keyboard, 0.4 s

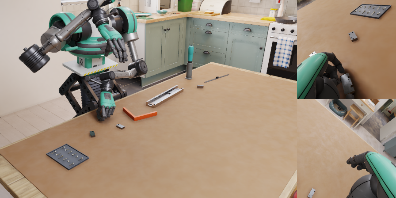R -138 320 1165, 0 100 0, 75 0 -66, 96, tips 15 -12 123, 21 106 124, 4 106 125, -13 107 122, -28 104 102. L -237 657 1228, -30 95 -13, -39 1 92, 29, tips 16 -16 107, 16 -77 108, 6 -44 74, -10 -40 66, -21 -39 60. Base. Camera 658, 0 41 91, 100 -1 0

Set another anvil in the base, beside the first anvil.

L> d1 f3
